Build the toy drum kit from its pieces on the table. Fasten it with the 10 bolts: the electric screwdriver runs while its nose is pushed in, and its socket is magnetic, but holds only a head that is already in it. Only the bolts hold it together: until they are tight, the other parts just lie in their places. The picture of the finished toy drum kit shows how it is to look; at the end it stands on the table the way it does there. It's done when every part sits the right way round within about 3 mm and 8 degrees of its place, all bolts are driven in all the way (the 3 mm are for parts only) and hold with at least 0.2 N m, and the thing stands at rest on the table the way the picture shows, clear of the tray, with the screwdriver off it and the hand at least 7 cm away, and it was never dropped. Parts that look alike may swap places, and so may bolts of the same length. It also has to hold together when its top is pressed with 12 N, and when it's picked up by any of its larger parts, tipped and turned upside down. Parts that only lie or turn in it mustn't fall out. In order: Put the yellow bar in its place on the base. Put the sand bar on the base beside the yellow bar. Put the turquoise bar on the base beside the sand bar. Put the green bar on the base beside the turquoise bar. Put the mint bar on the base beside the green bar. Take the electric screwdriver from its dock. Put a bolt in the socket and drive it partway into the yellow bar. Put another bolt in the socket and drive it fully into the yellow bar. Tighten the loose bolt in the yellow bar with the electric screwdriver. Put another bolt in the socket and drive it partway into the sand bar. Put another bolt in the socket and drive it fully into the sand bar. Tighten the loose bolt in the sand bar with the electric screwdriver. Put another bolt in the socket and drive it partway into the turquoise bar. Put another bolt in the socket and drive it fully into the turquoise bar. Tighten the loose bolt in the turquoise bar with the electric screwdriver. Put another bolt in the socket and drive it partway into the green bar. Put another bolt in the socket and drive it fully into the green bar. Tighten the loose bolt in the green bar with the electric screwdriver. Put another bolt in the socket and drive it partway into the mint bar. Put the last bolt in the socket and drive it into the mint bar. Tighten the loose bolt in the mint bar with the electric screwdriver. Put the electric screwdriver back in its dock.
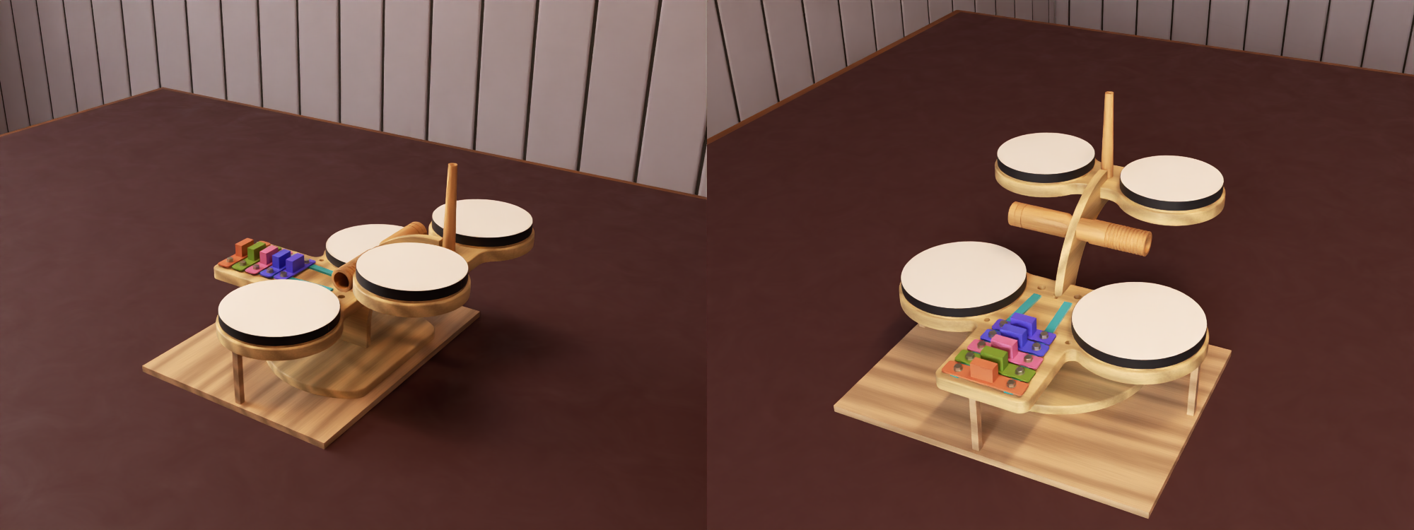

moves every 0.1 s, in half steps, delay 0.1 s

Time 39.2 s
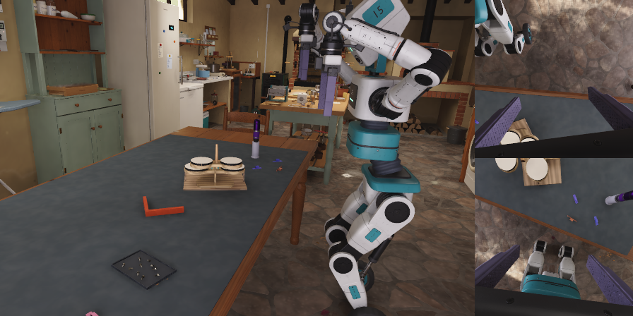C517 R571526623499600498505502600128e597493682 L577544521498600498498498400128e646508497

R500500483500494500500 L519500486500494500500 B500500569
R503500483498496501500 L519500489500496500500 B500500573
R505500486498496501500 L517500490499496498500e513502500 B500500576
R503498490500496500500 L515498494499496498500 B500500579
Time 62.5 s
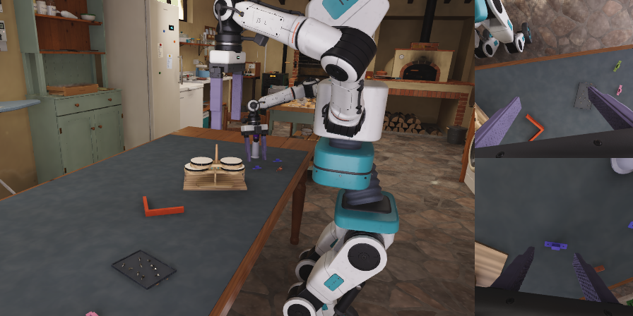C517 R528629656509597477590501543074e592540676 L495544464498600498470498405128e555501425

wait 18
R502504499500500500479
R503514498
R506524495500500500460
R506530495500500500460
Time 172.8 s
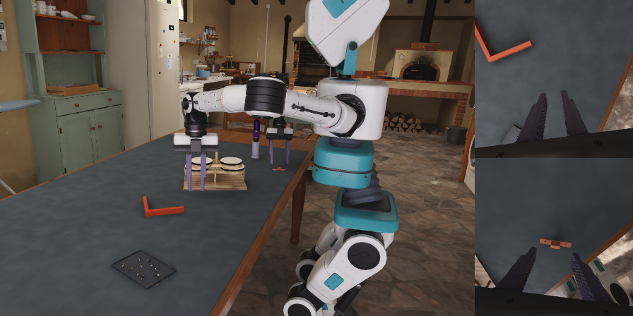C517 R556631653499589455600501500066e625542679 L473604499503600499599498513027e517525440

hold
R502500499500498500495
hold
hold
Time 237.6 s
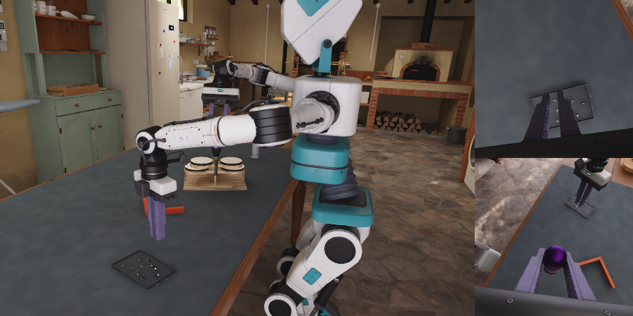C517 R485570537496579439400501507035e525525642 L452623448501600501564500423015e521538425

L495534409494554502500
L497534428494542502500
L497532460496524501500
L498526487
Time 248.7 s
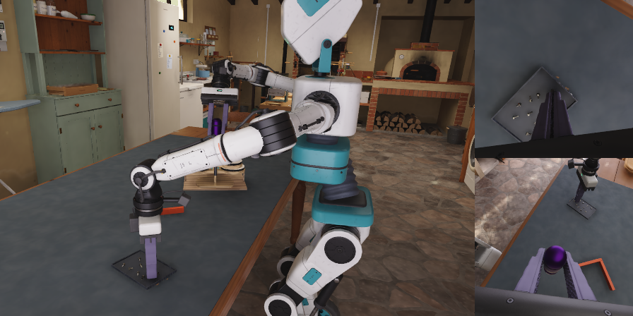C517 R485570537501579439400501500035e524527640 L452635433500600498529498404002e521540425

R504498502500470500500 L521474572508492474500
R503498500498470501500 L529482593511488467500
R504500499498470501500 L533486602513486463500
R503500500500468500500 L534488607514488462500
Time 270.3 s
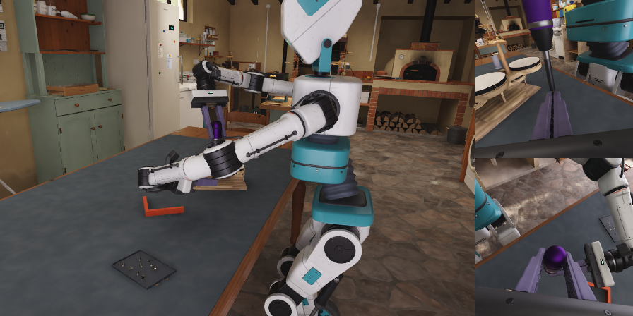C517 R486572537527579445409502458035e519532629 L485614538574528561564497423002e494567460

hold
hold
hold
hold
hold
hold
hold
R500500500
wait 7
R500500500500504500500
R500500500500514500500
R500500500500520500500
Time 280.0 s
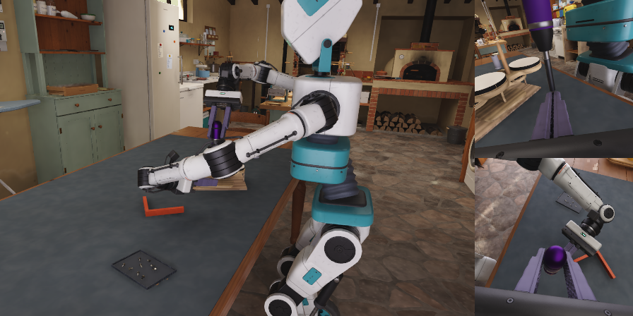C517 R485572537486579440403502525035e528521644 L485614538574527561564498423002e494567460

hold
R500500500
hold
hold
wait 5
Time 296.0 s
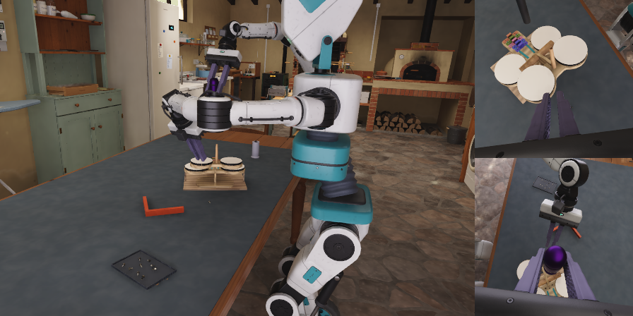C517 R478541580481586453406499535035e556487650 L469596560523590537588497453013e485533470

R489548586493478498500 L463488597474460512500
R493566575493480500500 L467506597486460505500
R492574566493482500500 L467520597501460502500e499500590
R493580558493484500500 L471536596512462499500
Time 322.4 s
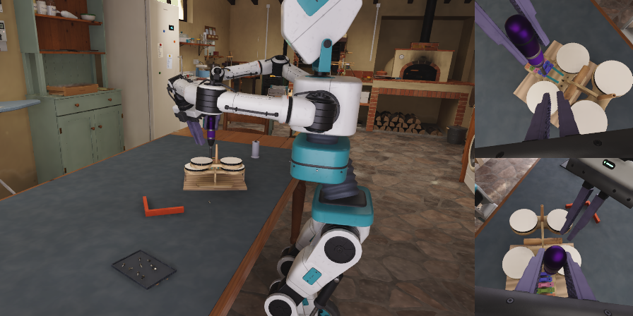C517 R475580609497578438400502507035e550514667 L468588588532591526566499425013e483532505

L532462452495582506500
L527464453496582505500
L526472451496582505500
L523478453498582507500e507476512
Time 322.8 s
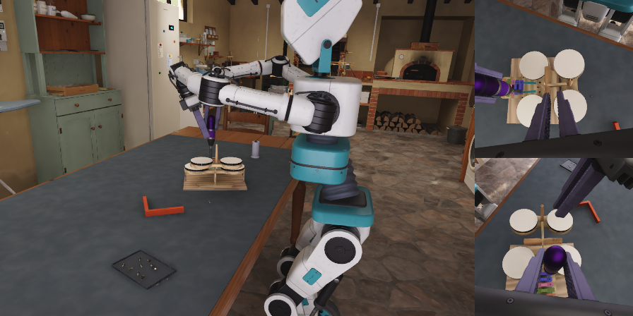C517 R475580609497579438400502507035e550515667 L474580578537593503510499401013e485528510

L520484456500582507500e507464502
L516488458500580507500e509456496
L516492461502580506500e510454490
L513496463504582505500e511456484
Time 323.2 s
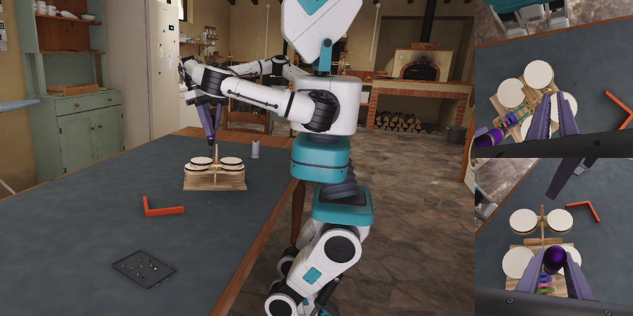C517 R475581609497579438400502507035e550515667 L477577569526595483451498413013e487519509

L511502464505580504500
L511504467505580504500e501482472
L507504470505580504500e505470469
L507506472507580502500
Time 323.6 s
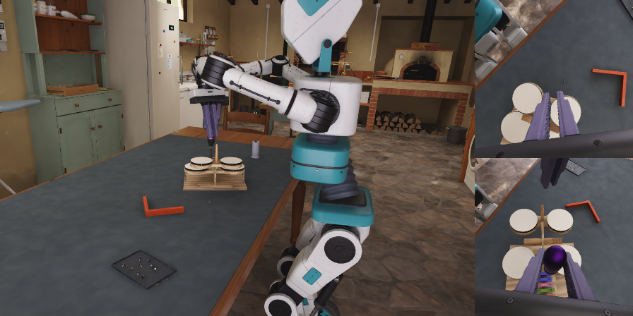C517 R475580609497579438400502507035e550515667 L480577562509597476410498457013e488513504

L507510475507580500500e499492461
L505512476507580500500
L503514478507580500500
L503518480506580498500
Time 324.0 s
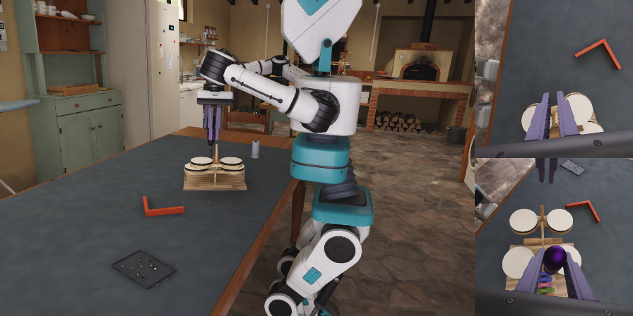C517 R475581609497579438400502507035e550515667 L481579557494598480401498517013e487513494

L503522483505580496500e495518456
L504526485505580494500
L504530485505582494500
L504536485505582494500e496528454
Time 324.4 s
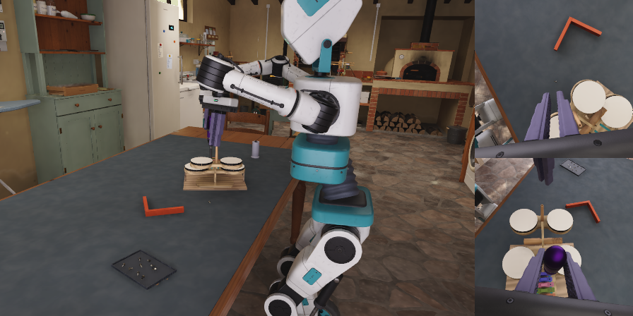C517 R475581609497579438400502507035e550515667 L482585554488599490429499570013e485518484

L502540486504580495500
L503546488502580493500
L502552489501580492500
L499558488500580493500
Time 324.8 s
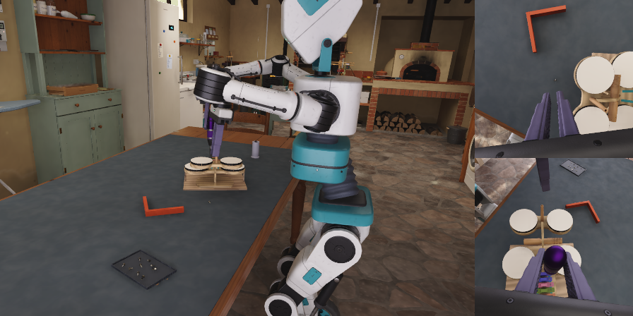C517 R475581609497579438400502507035e550515667 L483594551490599500483498598013e485526476

L497566490500580493500
L496574491500580493500
L494582489498582494500
L496590491496582495500
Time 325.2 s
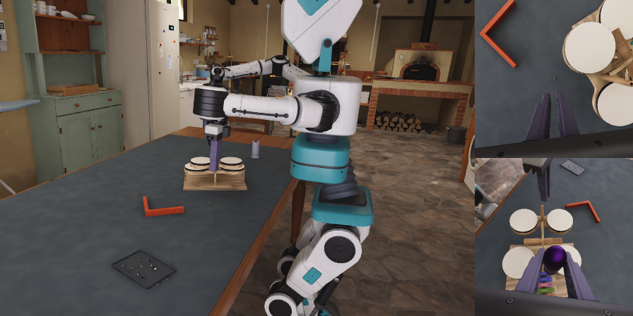C517 R475581609497579438400502507035e550515667 L483609548497600503542498591013e485537471

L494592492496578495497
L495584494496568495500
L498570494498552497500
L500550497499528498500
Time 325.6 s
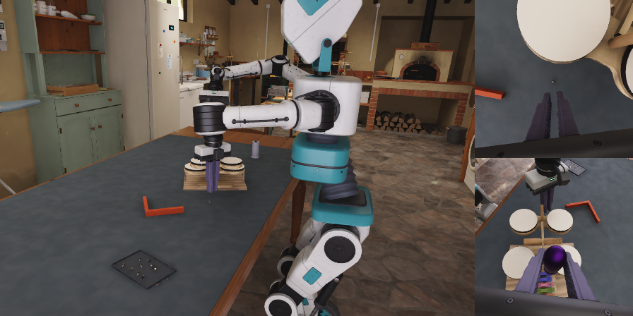C517 R475581609497579438400502507035e550515667 L482628546502600500583498556009e484546472

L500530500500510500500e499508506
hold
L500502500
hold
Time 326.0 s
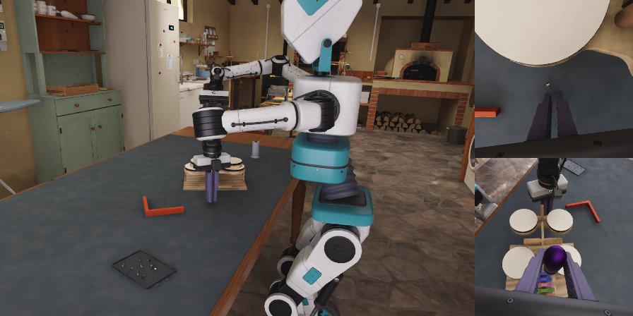C517 R475580609497579438400502507035e550515667 L482634546503600500587498549009e484547473

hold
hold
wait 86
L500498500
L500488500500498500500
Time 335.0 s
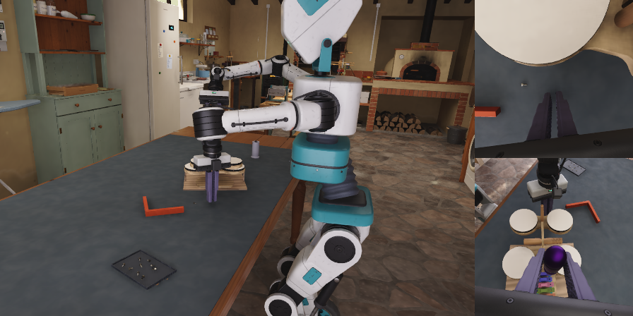C517 R475581609497579438400502507035e550515667 L482634546503600500587498549009e484547473

L498478501500492500500
L492470503500468500500
L485468503501442502500
L482474503500426500500
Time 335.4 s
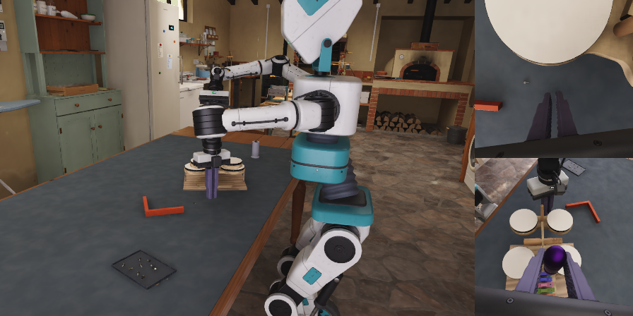C517 R475581609497579438400502507035e550515667 L481629546502600501578498563009e484545473

L481480504500422500500e498490504
L481488504500422500500
L481494504500420500503
L482498503500420500503
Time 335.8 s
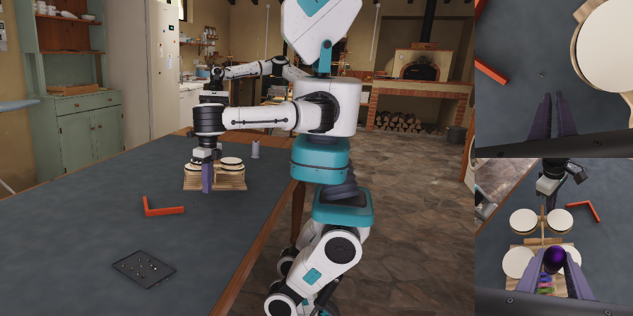C517 R475581609497579438400502507035e550515667 L476625547502600502529498596009e484544473

L482502503500420500503
L481506504500420500503e497502510
Re497498500 L480512503498420501495
L481518504500422500500e500510510
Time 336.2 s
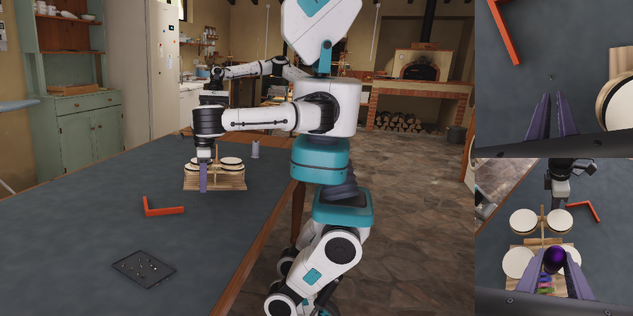C517 R475581609497579438400502507035e550516667 L472626548500600502469498595012e484545475

L484524505500426500500
L488526501500442500500
L488516501501460502500
L496508501500480500500
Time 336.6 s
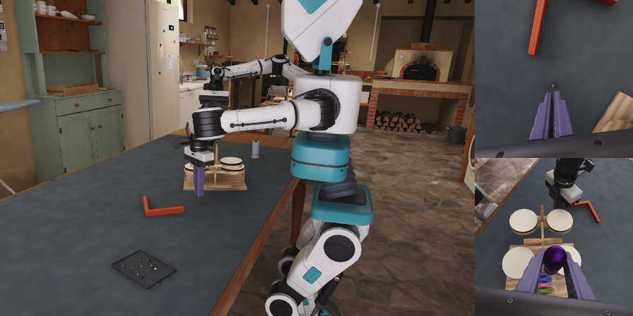C517 R475581609497579438400502507035e550514667 L468631549500600502428498570005e484549477

L500504500500494500500
L500500500
hold
hold
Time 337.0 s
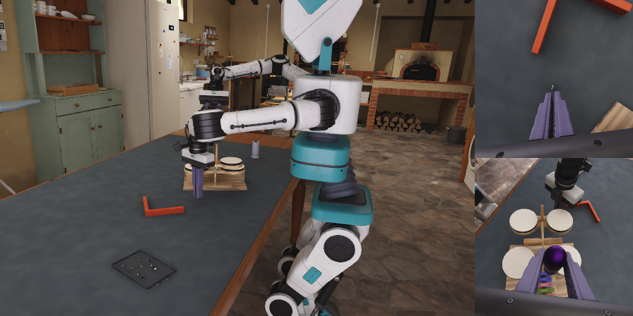C517 R475580609497579438400502507035e550514667 L467632549499600502424498565005e484549477

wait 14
L499500498
L495504494
L489508488
L487510485
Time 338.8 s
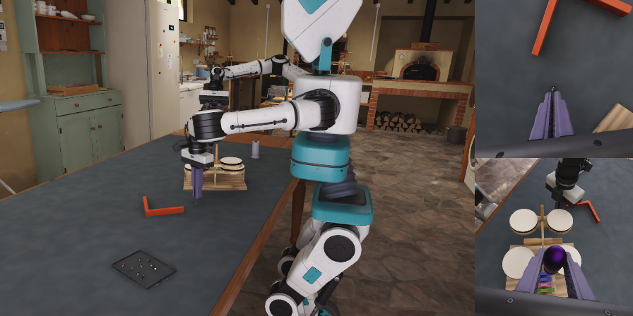C517 R475581609497579438400502507035e550514667 L466632548499600502424498565005e484549476

L488510487
L491512492
L494514495
L496514498
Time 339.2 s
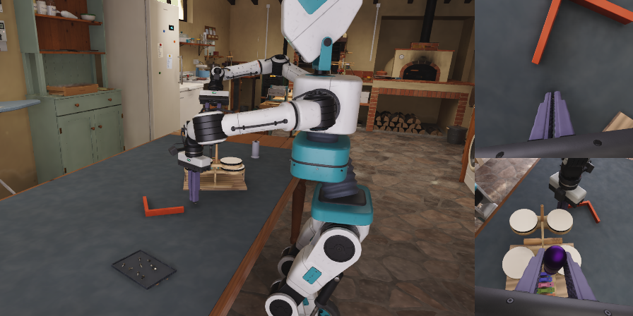C517 R475581609497579438400502507035e550514667 L464635546499600502424498565005e485550475

L500512500
L503508500
L503506498
L507506490
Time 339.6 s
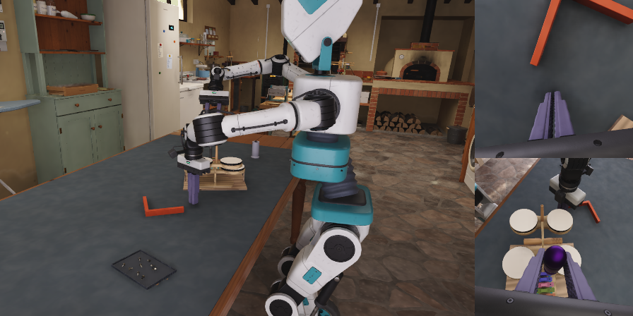C517 R475580609497579438400502507035e550514667 L464637546499600502424498565005e485551475

L513504483
L516506478
L519506479
L518506477
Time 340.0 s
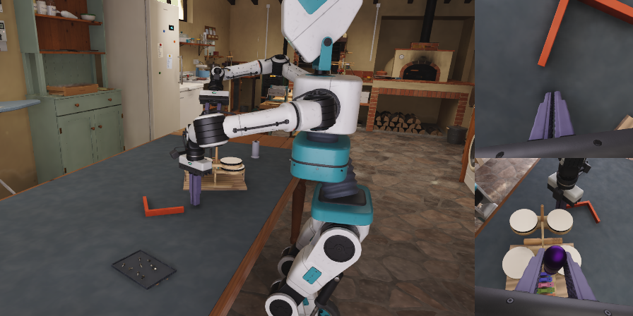C517 R475580609497579438400502507035e550514667 L467636542499600503424497565005e486551471

L515504477
L516504478
L518504477
L515500479
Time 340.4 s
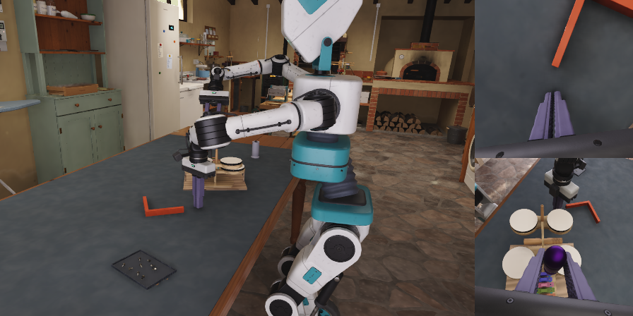C517 R475581609497579438400502507035e550514667 L470637538499600502424498565005e487551467

L513500480
L513500483
L511498484
L506490491
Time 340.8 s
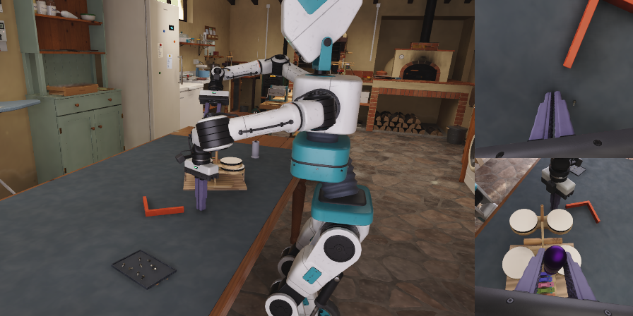C517 R475580609497579438400502507035e550514667 L473637534499600502424498565005e489551462

L503484498498504501508
L505488504498516501500
L511494504500528500500e497490502
L512498503500534500500
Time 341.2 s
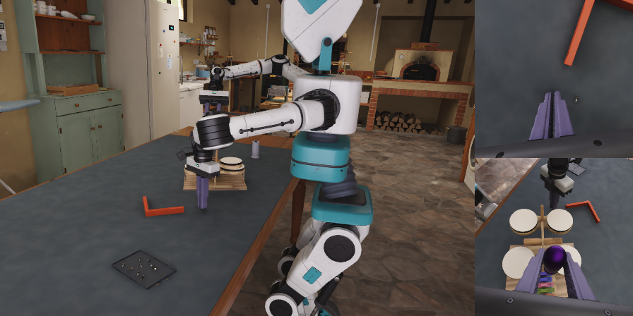C517 R475581609497579438400502507035e550514667 L474635534499600502430498571005e489550462

L512498503500536500500
L512498503500536500500
L512498503500534500500
L511498504500534500500
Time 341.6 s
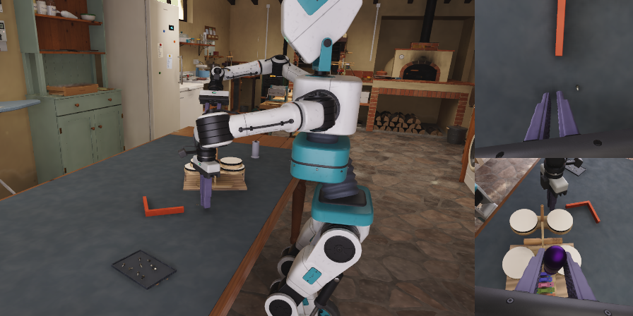C517 R475580609497579438400502507035e550514667 L477634535499600502454498589013e488548462

L511498504500534500500
L510500503500528500500
L508500501500520500500
hold
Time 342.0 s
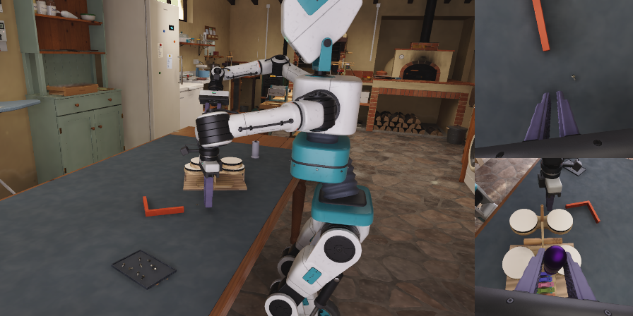C517 R475580609497579438400502507035e550514667 L479634535500600502474498597013e488548462

hold
L500500500500500500500
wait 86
L495498504500492500500
L489498508499482498504
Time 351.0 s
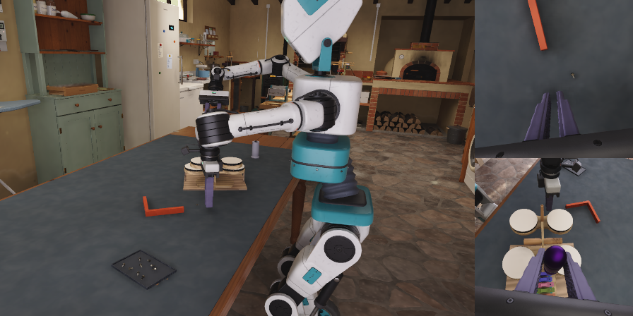C517 R475580609497579438400502507035e550514667 L479634536500600502473498596013e488548463

L487498512500472497500
L483498515502468499500e495498514
L481498514500466500500
L481498514500466500500
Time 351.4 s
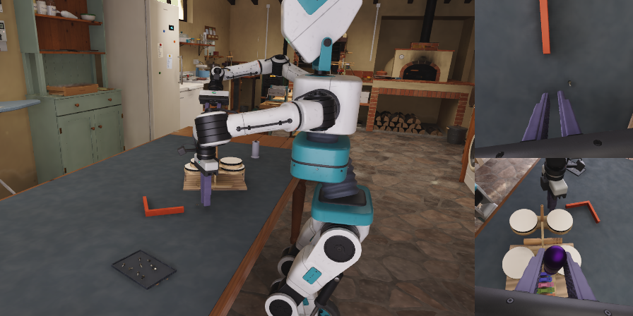C517 R475580609497579438400501507035e550514667 L475633539500600502451498587017e487548466

L482498516500466500500
L481498514500464500500
L481498514501464502500
L482500516501466502503
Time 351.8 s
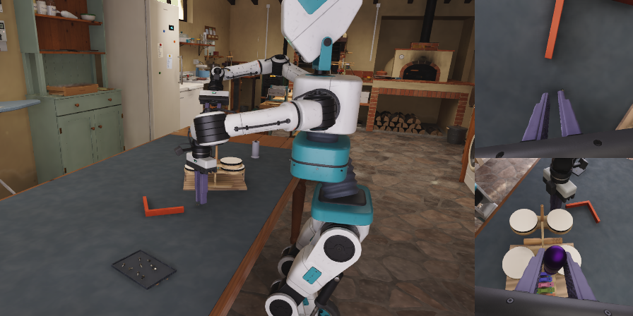C517 R475581609497579438400502507035e550514667 L471633542500600502430498571017e486549469

L487504512500474500500
L489510508500480500500
L494514505
L498516501500496500496
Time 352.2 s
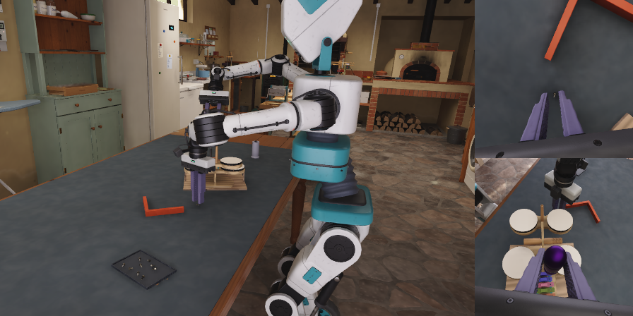C517 R475581609497579438400502507035e550514667 L468635544499600502420498560020e485550471

L500516500
L500514500
L500508500500500500506
hold
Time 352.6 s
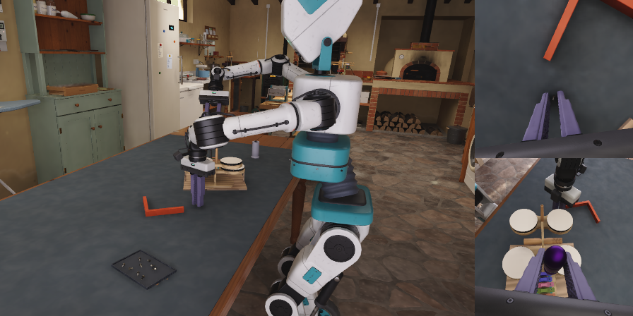C517 R475581609497579438400502507035e550514667 L468638544500600502419498559016e485552472

hold
L501500502500502500495
hold
hold
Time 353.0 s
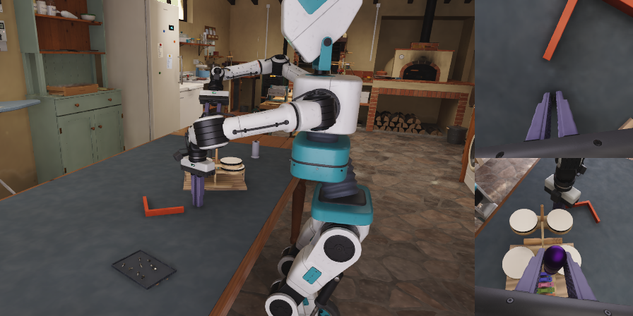C517 R475581609497579438400502507035e550514667 L468638544500600502420498560011e485552473

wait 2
L500500500500500500496
hold
L502500499500500500497
hold
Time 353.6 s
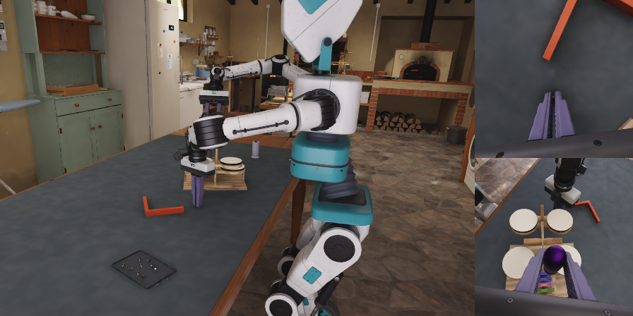C517 R475581609497579438400502507035e550514667 L468638544500600502420499560006e485553473

hold
L500500500500500500506
hold
hold
L500498500
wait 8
L500490500
L502482496e500484493
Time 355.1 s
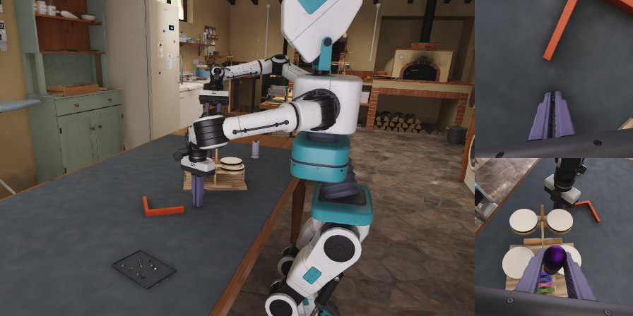C517 R475581609497579438400502507035e550514667 L468638544500600502420499560006e485552472

L514484485
L526490471
L534496462
L536498458
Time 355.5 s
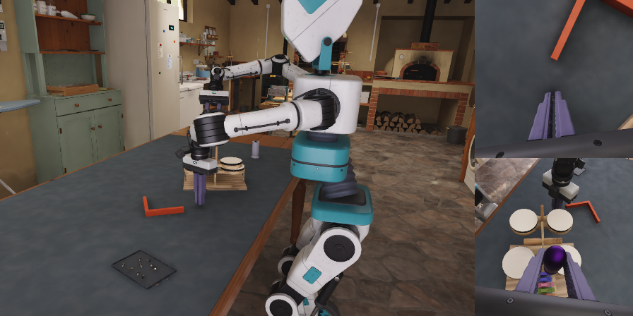C517 R475581609497579438400502507035e550514667 L471635541499600502420498560006e486550468

L539500459
L535502464
L524508475
L510514487
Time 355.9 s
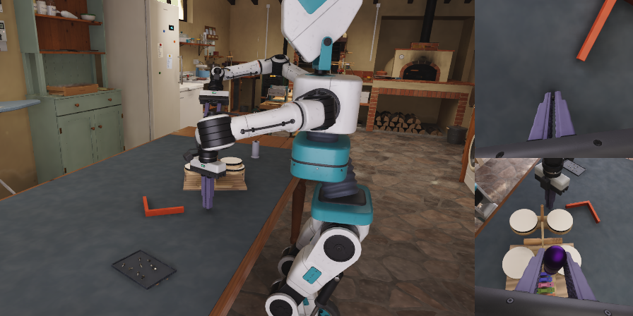C517 R475580609497579438400502507035e550514667 L480635531499600502420498560006e490550458

L502516496
L500514500
hold
L500502500
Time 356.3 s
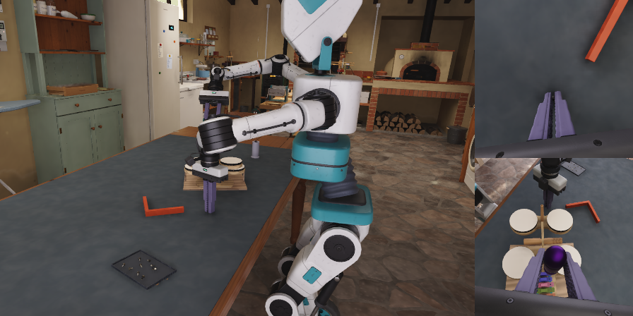C517 R475581609497579438400502507035e550514667 L480638531500600502420499560006e491551458

hold
hold
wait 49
L500500500501500502515
L500500500501500502507
